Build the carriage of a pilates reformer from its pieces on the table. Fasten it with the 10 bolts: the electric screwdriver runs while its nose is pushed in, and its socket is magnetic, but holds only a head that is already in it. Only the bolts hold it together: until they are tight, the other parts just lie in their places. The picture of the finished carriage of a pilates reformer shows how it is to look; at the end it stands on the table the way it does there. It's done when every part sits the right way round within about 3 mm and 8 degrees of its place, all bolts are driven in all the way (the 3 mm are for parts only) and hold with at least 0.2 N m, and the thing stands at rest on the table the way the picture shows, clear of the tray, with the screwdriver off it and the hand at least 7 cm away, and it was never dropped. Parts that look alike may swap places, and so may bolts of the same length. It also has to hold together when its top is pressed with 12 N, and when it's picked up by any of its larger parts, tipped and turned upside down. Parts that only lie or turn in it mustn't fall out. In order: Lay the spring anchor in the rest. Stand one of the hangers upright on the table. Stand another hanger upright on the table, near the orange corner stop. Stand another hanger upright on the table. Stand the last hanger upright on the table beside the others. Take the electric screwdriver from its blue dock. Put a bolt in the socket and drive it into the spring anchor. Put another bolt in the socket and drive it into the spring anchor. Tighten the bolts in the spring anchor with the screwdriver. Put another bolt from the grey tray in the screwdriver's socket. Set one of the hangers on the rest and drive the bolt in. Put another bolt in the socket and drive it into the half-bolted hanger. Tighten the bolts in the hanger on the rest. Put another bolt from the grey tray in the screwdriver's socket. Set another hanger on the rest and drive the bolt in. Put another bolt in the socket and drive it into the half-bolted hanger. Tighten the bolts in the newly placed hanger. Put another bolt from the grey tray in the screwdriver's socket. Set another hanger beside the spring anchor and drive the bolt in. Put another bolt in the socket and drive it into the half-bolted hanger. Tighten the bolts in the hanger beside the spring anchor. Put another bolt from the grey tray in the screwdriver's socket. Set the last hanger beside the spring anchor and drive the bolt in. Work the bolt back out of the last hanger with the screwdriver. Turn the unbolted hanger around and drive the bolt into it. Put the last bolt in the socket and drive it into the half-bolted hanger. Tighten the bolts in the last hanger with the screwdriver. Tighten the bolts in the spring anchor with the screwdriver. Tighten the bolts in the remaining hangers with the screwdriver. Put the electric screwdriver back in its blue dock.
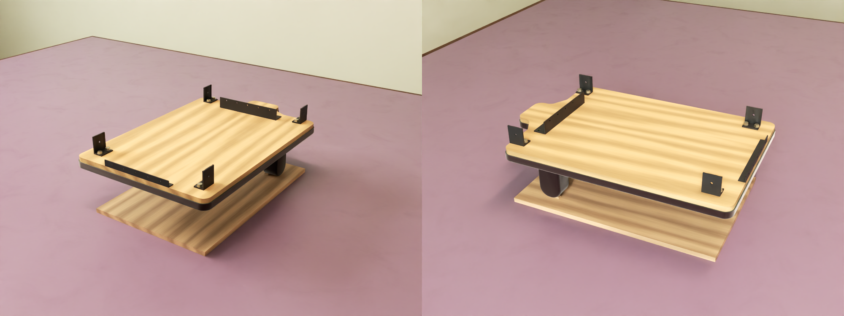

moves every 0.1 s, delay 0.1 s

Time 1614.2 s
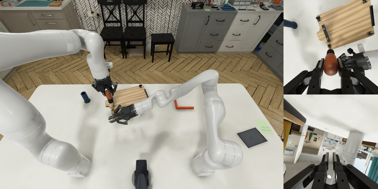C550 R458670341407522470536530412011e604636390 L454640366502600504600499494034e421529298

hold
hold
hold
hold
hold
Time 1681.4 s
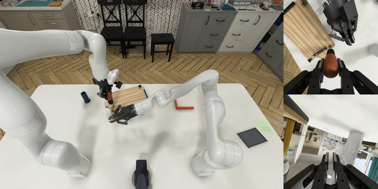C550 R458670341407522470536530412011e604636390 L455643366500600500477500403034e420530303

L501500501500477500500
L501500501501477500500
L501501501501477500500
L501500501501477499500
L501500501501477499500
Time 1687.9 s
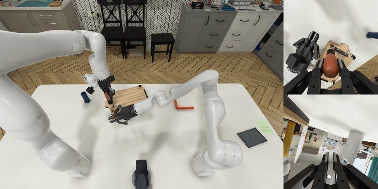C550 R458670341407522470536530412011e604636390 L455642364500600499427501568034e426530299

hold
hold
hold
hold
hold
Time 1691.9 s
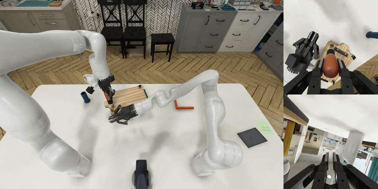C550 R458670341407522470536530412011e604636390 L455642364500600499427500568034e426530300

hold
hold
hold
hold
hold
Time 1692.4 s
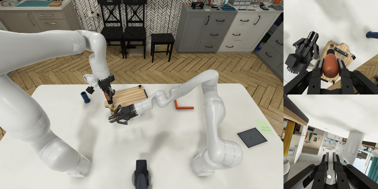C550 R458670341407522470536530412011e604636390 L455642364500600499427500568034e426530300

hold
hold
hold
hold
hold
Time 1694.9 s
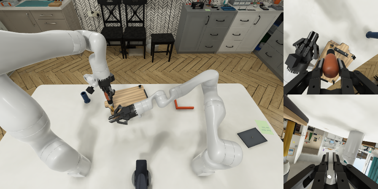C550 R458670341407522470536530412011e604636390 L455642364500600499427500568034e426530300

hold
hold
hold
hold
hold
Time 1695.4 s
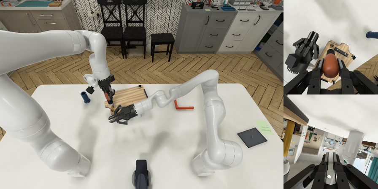C550 R458670341407522470536530412011e604636390 L455642364500600499427500568034e426530300

hold
hold
hold
hold
hold
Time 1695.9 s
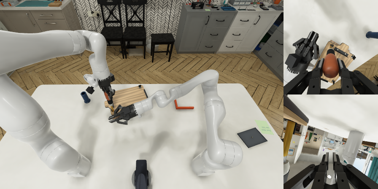C550 R458670341407522470536530412011e604636390 L455642364500600499427500568034e426530300

hold
hold
hold
hold
hold
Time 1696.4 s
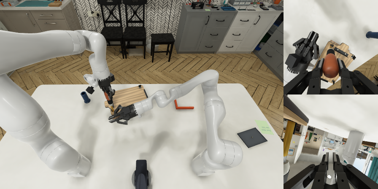C550 R458670341407522470536530412011e604636390 L455642364500600499427500568034e426530299

hold
hold
hold
hold
hold
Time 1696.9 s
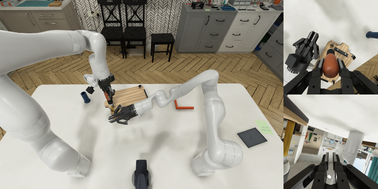C550 R458670341407522470536530412011e604636390 L455642364500600499427500568034e426530300

hold
hold
hold
hold
hold
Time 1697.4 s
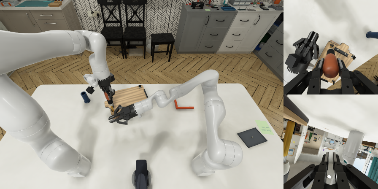C550 R458670341407522470536530412011e604636390 L455642364500600499427500568034e426530300

hold
hold
hold
hold
hold
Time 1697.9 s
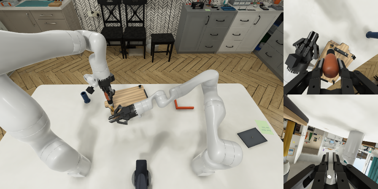C550 R458670341407522470536530412011e604636390 L455642364500600499427500568034e426530300

hold
hold
hold
hold
hold
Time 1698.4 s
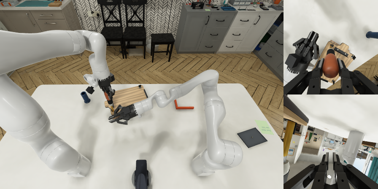C550 R458670341407522470536530412011e604636390 L455642364500600499427500568034e426530300

hold
hold
hold
hold
hold
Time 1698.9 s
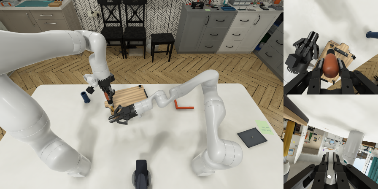C550 R458670341407522470536530412011e604636390 L455642364500600499427500568034e426530299

hold
hold
hold
hold
hold
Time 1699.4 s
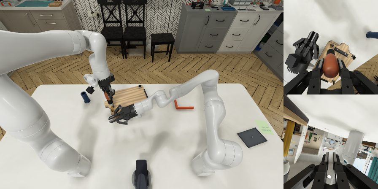C550 R458670341407522470536530412011e604636390 L455642364500600499427500568034e426530300

hold
hold
hold
hold
hold
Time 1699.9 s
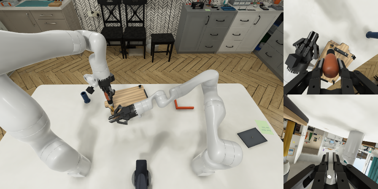C550 R458670341407522470536530412011e604636390 L455642364500600499427500568034e426530300

hold
hold
hold
hold
hold
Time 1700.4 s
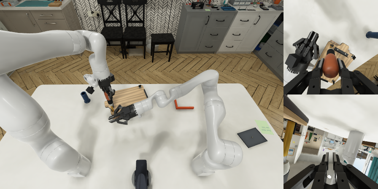C550 R458670341407522470536530412011e604636390 L455642364500600499427500568034e426530299

hold
hold
hold
hold
hold
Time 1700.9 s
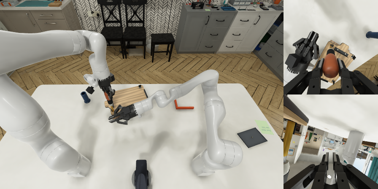C550 R458670341407522470536530412011e604636390 L455642364500600499427500568034e426530300

hold
hold
hold
hold
hold
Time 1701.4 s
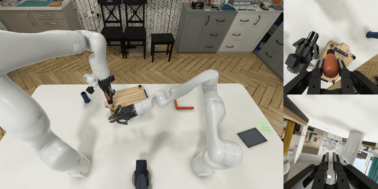C550 R458670341407522470536530412011e604636390 L455642364500600499427500568034e426530300

hold
hold
hold
hold
hold
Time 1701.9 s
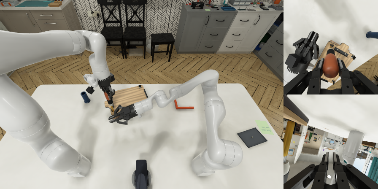C550 R458670341407522470536530412011e604636390 L455642364500600499427500568034e426530299

hold
hold
hold
hold
hold
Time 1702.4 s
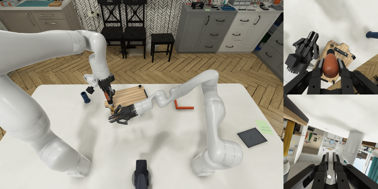C550 R458670341407522470536530412011e604636390 L455642364500600499427500568034e426530300

hold
hold
hold
hold
hold
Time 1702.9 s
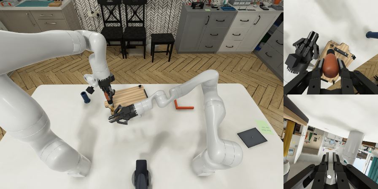C550 R458670341407522470536530412011e604636390 L455642364500600499427500568034e426530300

hold
hold
hold
hold
hold
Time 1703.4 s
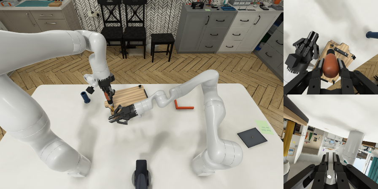C550 R458670341407522470536530412011e604636390 L455642364500600499427500568034e426530300

hold
hold
hold
hold
hold
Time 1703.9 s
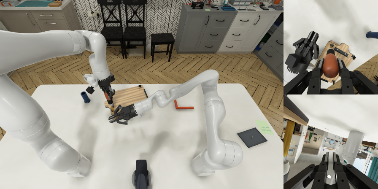C550 R458670341407522470536530412011e604636390 L455642364500600499427500568034e426530300

hold
hold
hold
hold
hold
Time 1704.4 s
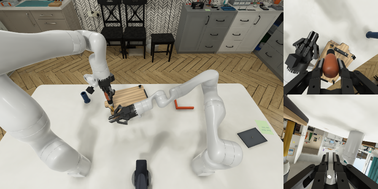C550 R458670341407522470536530412011e604636390 L455642364500600499427500568034e426530300

hold
L500499500500505500500
L500499499500515500500
L499499498500521500500
L499499499500523500500
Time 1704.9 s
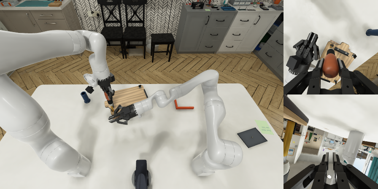C550 R458670341407522470536530412011e604636390 L455642364499600499434500575034e426530299

L499499499500523500500
L500499500500523500500
L500498500500523500500
L500498500500524500500
L500498500500524500500
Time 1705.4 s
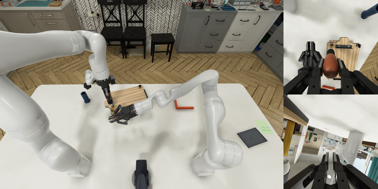C550 R458670341407522470536530412011e604636390 L455642364499600500472500596034e425529299

L500499500500523500500
L500499500500523500500
L500498500500523500500
L500498500500523500500
L500498501500523500500
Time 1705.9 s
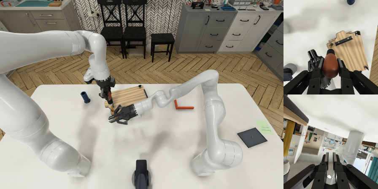C550 R458670341407522470536530412011e604636390 L454642364499600500516500599034e424529299

L500498501500523500500
L500499500500523499500
L500499500500523500500
L500499500500523500500
L500499501500523499500
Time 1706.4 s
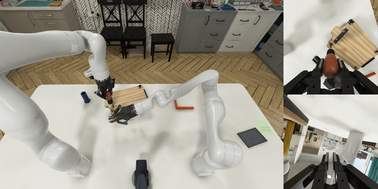C550 R458670341407522470536530412011e604636390 L454642364499600500556500583034e424529299

L500499500500523500500
L500499500500523500500
L501499500500523499500
L501499501500523500500
L501499501500524500500
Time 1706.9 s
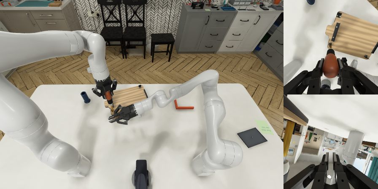C550 R458670341407522470536530412011e604636390 L453642364499600501585500552034e423529299

L501499501500523499500
L501499501500523499500
L501499501500523500500
L501499501500523499500
L501499501500518499500
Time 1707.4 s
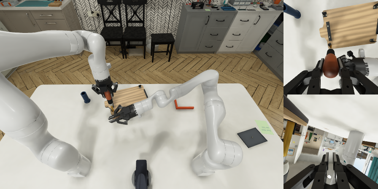C550 R458670341407522470536530412011e604636390 L453642365499600501599501511034e423529300

L501499500500509500500
hold
hold
L501499501
hold
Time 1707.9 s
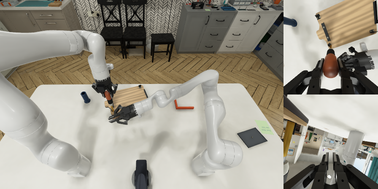C550 R458670341407522470536530412011e604636390 L453642365500600501600501494034e422529300

hold
hold
hold
hold
hold
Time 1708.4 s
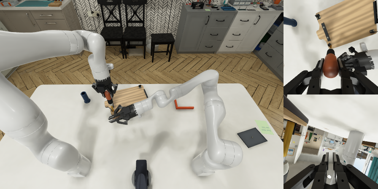C550 R458670341407522470536530412011e604636390 L453642365499600501600501494034e422529300

hold
hold
hold
hold
hold
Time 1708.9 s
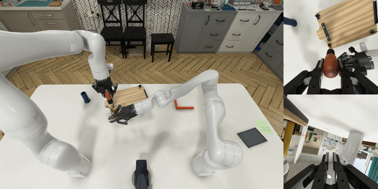C550 R458670341407522470536530412011e604636390 L453642365500600501600501494034e422529300

hold
hold
hold
hold
hold
